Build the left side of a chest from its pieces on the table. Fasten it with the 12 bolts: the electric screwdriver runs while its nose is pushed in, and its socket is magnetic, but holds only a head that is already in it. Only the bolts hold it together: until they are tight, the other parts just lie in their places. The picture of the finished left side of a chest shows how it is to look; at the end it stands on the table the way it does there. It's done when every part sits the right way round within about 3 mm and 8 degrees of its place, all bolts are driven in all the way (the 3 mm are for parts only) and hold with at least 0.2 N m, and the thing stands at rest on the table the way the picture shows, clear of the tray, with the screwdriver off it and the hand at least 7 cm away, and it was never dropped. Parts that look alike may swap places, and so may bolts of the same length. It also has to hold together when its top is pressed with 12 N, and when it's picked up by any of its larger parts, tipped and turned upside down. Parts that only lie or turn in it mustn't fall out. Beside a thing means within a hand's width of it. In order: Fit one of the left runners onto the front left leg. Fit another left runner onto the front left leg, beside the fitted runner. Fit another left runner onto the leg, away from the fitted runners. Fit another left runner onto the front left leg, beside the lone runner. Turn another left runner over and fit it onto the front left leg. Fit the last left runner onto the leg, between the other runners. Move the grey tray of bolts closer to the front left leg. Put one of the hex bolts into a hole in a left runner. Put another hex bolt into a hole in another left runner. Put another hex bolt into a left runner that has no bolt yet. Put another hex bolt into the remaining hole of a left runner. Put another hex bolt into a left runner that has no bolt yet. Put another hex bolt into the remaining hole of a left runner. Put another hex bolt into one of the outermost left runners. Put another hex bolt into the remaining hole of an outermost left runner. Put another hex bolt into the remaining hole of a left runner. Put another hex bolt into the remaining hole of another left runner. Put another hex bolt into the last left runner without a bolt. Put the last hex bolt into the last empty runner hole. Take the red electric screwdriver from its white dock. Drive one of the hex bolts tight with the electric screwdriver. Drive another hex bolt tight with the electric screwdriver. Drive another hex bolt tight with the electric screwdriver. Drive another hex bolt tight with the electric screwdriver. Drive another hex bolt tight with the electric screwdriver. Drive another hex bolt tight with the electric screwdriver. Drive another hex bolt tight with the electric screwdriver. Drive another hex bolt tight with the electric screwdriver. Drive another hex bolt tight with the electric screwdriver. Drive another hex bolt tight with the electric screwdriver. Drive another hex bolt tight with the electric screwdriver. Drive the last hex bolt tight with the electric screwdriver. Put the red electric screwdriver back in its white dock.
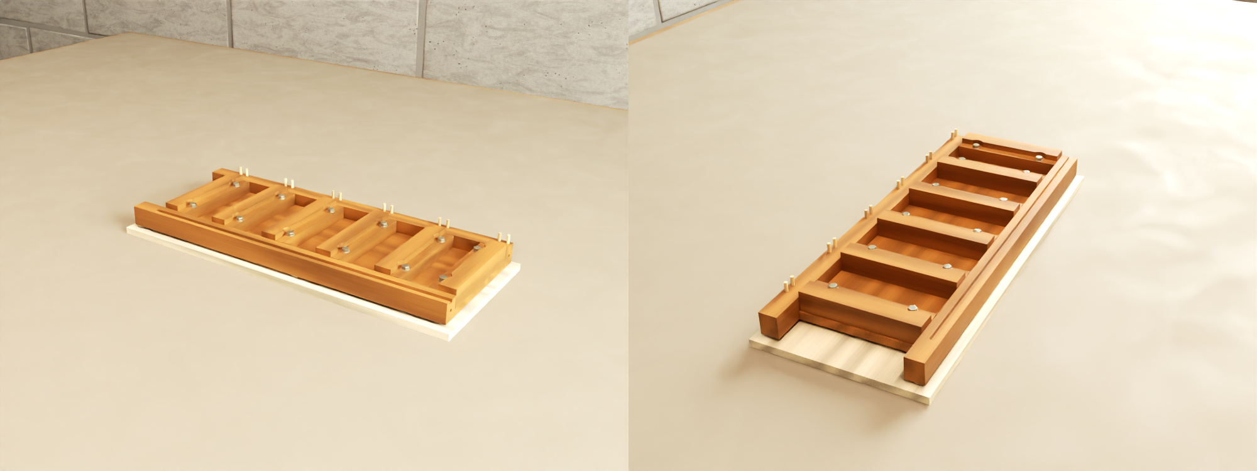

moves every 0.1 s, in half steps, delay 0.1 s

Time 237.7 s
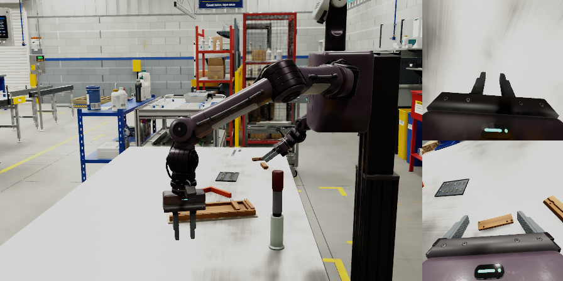C511 R565637817419558490496512599110e646546766 L481624539500600500402500482031e547518540

R503524499514490503500
R503522499
R501516498
R501510498500500500460
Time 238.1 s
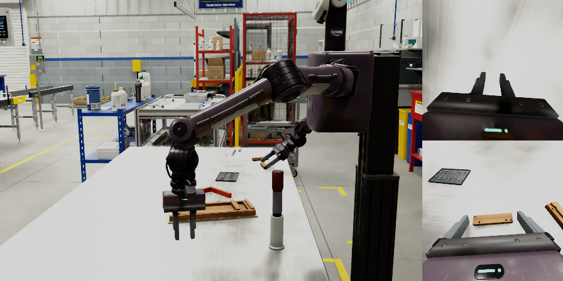C511 R565642817419557490488500599110e643555764 L481624539500600499402500482031e547518540

R503504499500500500460
R503500499500500500460
hold
hold
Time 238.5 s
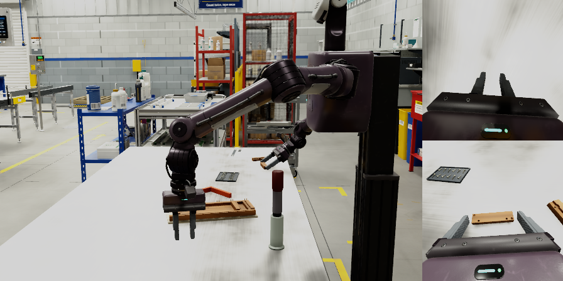C511 R565643817418557490488500599110e642557763 L481624539500600500402500482031e547518540

hold
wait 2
R503500499500500500460
R501500498500500500460
R501500498500500500490
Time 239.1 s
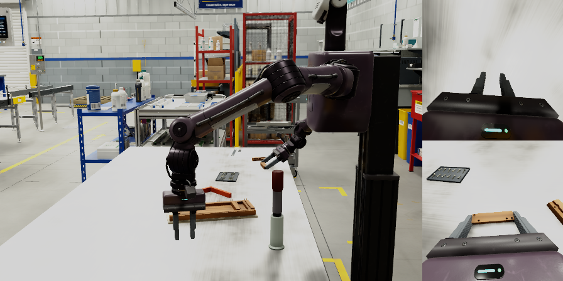C511 R565643817418557490488500599091e642557763 L481624539500600500402500482031e547518540

R501500498500500500490
R501500498500500500490
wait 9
R501498498
R501494498
R501488498
R501482498501498498500
R500480491502498496500e517496493
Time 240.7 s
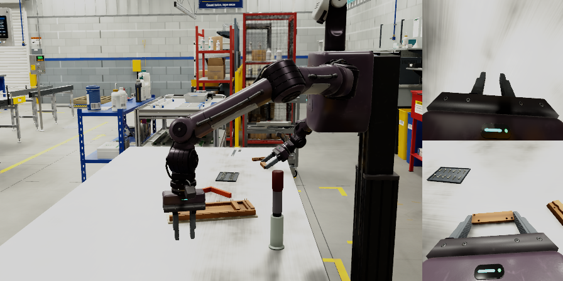C511 R565642817418557490488500599091e643556763 L481624539500600499402500482031e547518540

R494476479504498491500
R492478463509498486500
R488482447512496479500
R483486434517494470500e537466487
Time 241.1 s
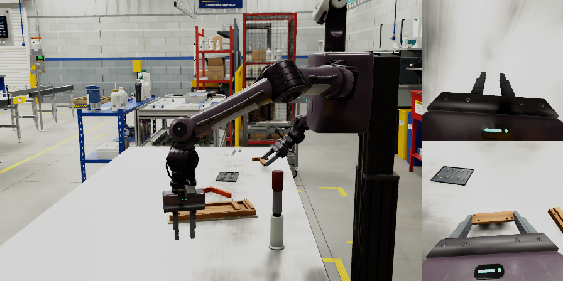C511 R564638812423563491487497599091e649555760 L481624539500600499402500482031e547519539

R479490421522494464500e526442506
R476496408521492461500
R474498403520490459500
R476500404521490457500e464476538
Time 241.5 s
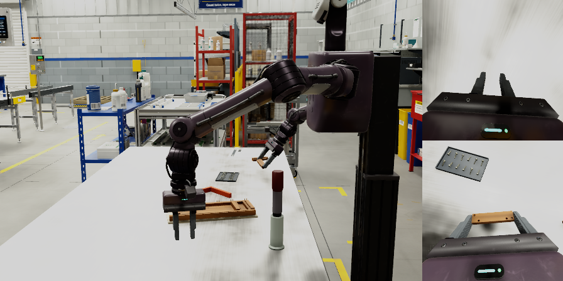C511 R559636795443582499480487597091e655545760 L481624539500600500402500482031e547518540

R479500405521490457500
R482498418519490460500e404462569
R484500432514492467500
R485502439510494471500
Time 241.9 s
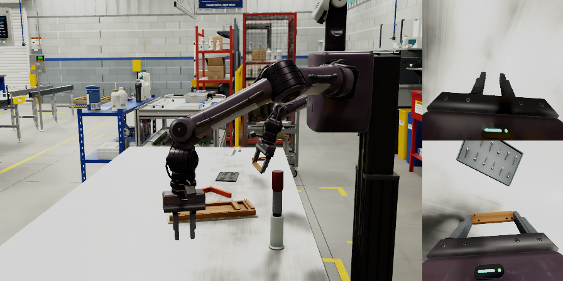C511 R554636775471595509467481593091e642538771 L481624539500600500402500482031e547519540

R485498444510494474500
R488498447511494472500
R489500446509494473500e316436504
R486500442509494473500e334464479
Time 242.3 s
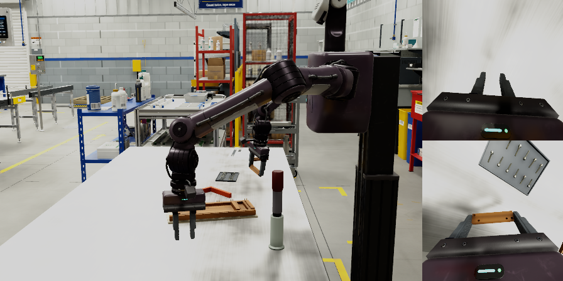C511 R550637762491598517459481589091e610525781 L481624539500600499402500482031e547519539

R485498435509492469500e338492459 Le496500505
R486500420509490462500
R485506408510490461500e330518406
R480506408511490459500 Le493504505
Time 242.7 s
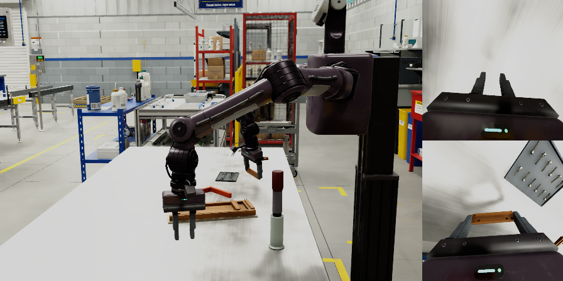C511 R547637748514596523449487585091e573521773 L481624539500600500402500482031e547518539

R481506415510492461500e381536384
R484512428507494468500e410534387 Le490498506
R491516449505494476500
R492514467503496486500e462520428
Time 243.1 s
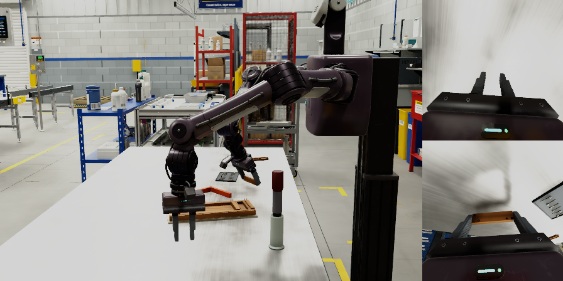C511 R542639729540586532442497581091e546528749 L481625539501600500402500482031e548519539

R499518484502498492500
R500514496
R504510502500500500519
R501504503
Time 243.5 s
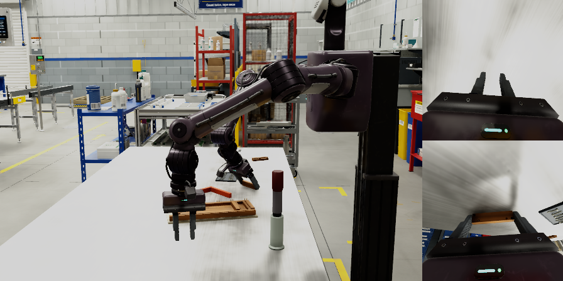C511 R541643724546582534440500580091e541532739 L481625539500600500402500482031e547518539

hold
hold
hold
hold
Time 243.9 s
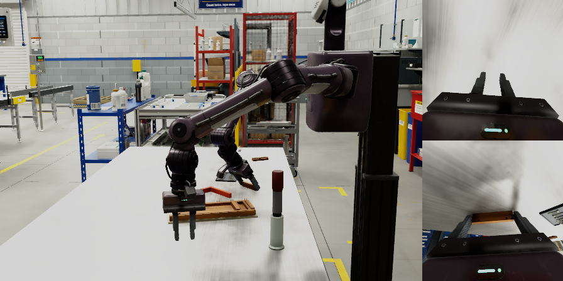C511 R541643724546582534440500580102e540532738 L481625539500600500402500482031e547518539

hold
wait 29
R502498501
R504494502
R503488504
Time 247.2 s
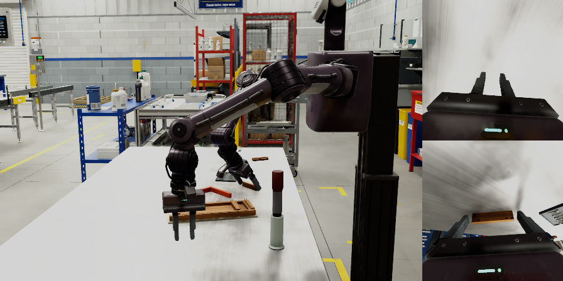C511 R541643724546582534440500580110e540532738 L481625539500600500402500482031e547518539

R501482503e497484501
R502478501496500503500
R504476502491500509500
R503478504487500518500
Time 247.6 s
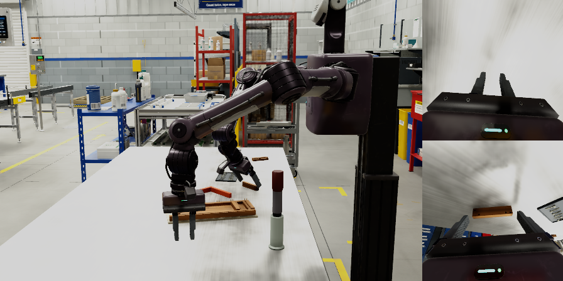C511 R541639724544583533440500580110e541529740 L481625539500600500402500482031e548519539

R505486504481500526500
R503490504473500533500e561466581
R504494502467500540500
R504498502464500547500
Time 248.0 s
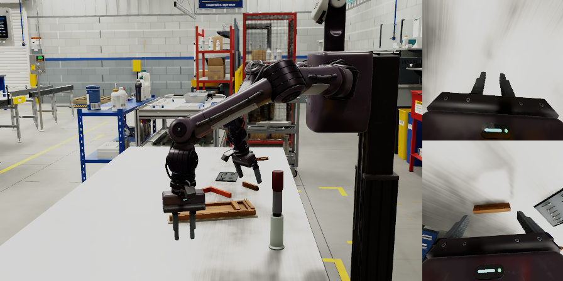C511 R541636724524595518440500580110e551521756 L481624539500600500402500482031e547518539

R504498500463500549500
R503494499461500548500
R500494500461500548500e682530564
R501492498463500549500
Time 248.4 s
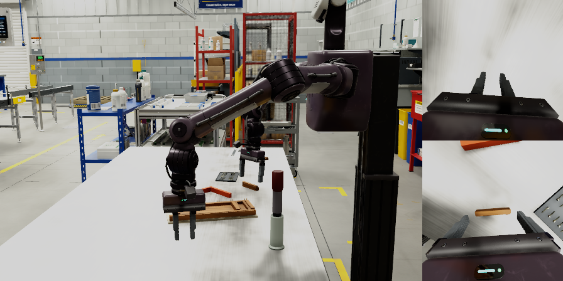C511 R541635724493600493440501580110e582521777 L481624539500600500402500482031e547518539

R501490498463500549500
R501488503465500545500e620504496
R505490504470500539500e563488493
R504494506477500533500 Le496506503
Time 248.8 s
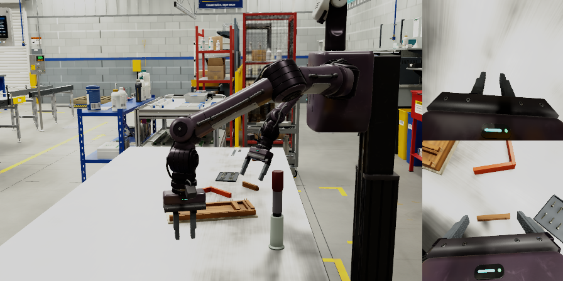C511 R541633724456583466440501580110e618526781 L481624539500600500402500482031e547518539

R503496504484500523500e504492500
R504496502489500513500
R504498500495500506500
hold
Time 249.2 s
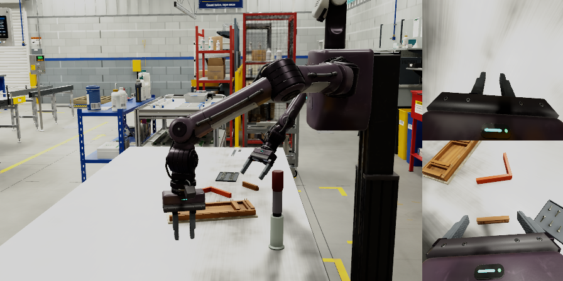C511 R541632725444571458440500580110e622524780 L481624539500600500402500482031e547518540

hold
hold
hold
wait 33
R502506501
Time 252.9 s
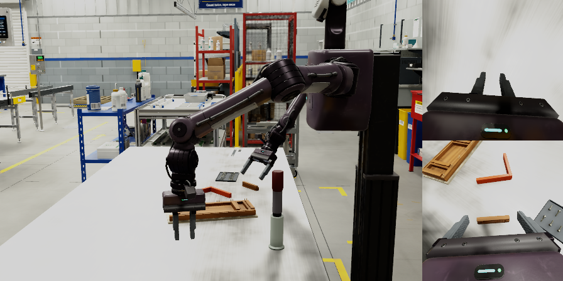C511 R541632725444571458440500580110e622524780 L481624539500600500402500482031e547518540

R502514501
R501526498
R499536497
R498536499
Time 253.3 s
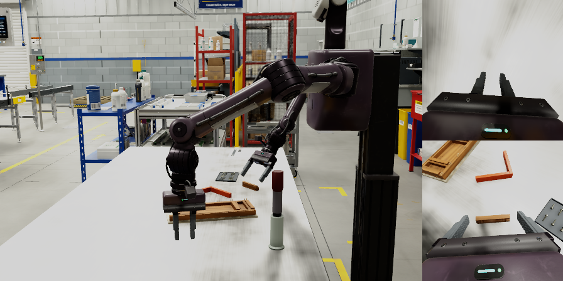C511 R541635725444571458440500580110e616524781 L481624539500600500402500482031e547518540

R503532499
R504522500e474514498
R503512499
R502504501
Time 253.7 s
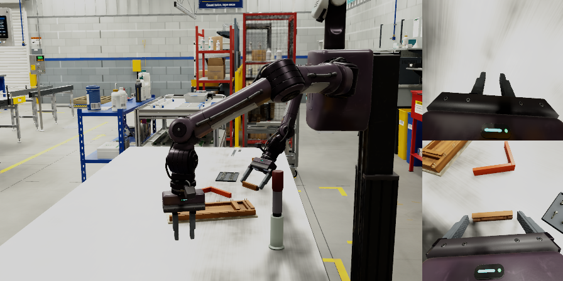C511 R541643724444571458440500580110e606527781 L481625539500600500402500482031e547518539

R502500501
hold
R502500501500500500460
R502498501500500500460
R501498498499500502460
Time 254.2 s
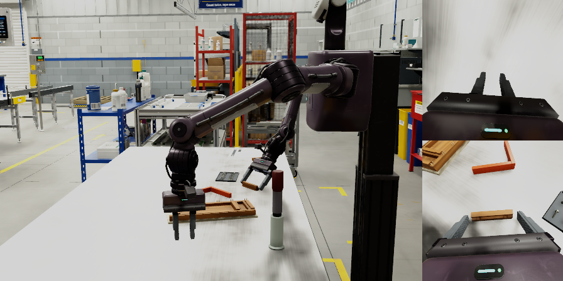C511 R541643725444571458440500580110e605528781 L481624539500600500402500482031e547518539

hold
R502500501500500500500
R502500501500500500460
R502498501500500500490
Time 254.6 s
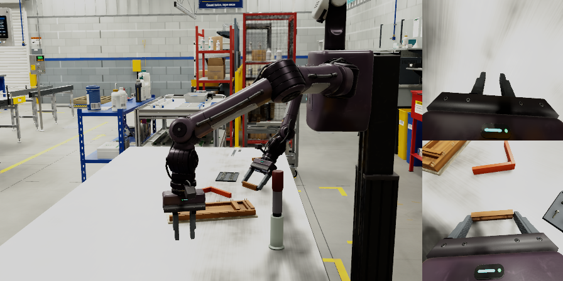C511 R541643724443570458440500580095e605528781 L481624539500600500402500482031e547518539

R502498501500500500490
R500498500500500500490
hold
hold
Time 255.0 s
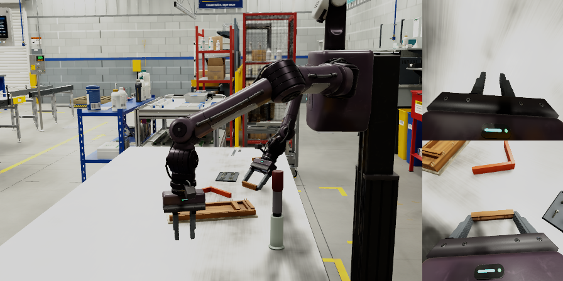C511 R541643725443571457440500580091e605528781 L481624539500600500402500482031e547518539

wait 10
R503496499
R503492499
R503484499
R503480499
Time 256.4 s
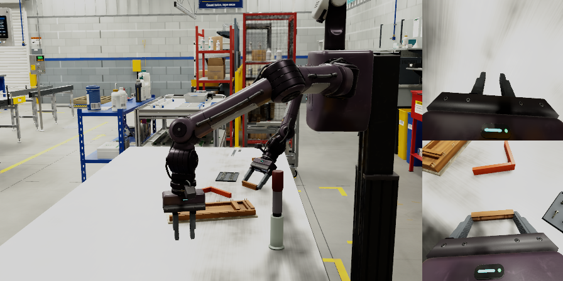C511 R541643724443571457440500580091e606527781 L481624539500600500402500482031e547518539

R501476498495504496500
R499472497492508489500e524486501
R501470494486514482500
R500472491480520477500e513486500
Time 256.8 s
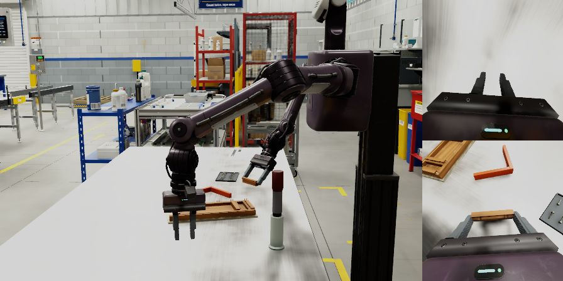C511 R541638724445572457443505582091e613525781 L481624539500600500402500482031e547518540

R501474489476524468500
R500474487471528464500
R500478487472530462500
R501482485474532458500
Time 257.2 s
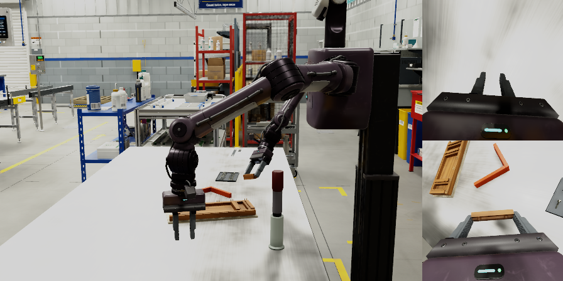C511 R541632721453575453463532587091e617523781 L481625539500600500402500482031e546517540

R499484484474532458500
R500488487475532456500
R500492487477532456500
R501494485479534456500e472508502
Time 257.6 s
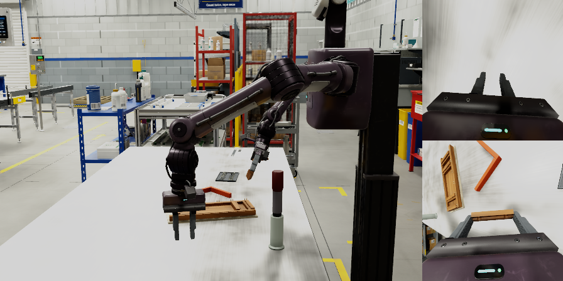C511 R541629718464577448494554584091e614523781 L481624539500600500402500482031e546517540

R503498486479534456500
R503500484482534455500e469510500
R502500483483532454500
R501504485484532455500e461512499
